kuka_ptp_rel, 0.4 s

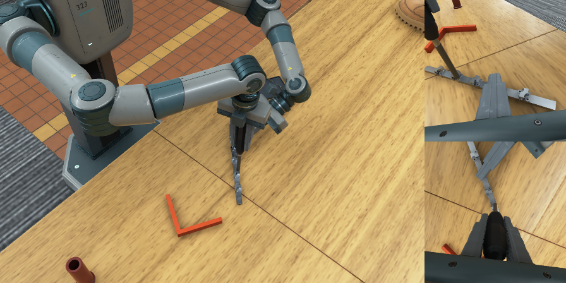R joints 94 11 -89 72 -87 93 -44, 694 -12 158, 0 1 -100, 97 26 0, 28. L joints 70 33 -85 71 -43 68 -90, 629 57 37, -29 -81 -51, -94 34 1, 0. Torso joints 616. Base. Camera 1058 -569 1020, -39 47 -79, 76 65 0

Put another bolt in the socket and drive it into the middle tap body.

R: PTP_REL {A1 1.84, A2 0.00, A3 0.90, A4 -0.20, A5 1.29, A6 1.76, A7 -0.02}
R: GRIP(19.5)
L: PTP_REL {A1 0.74, A2 0.55, A3 0.14, A4 1.13, A5 0.05, A6 0.03, A7 1.03}
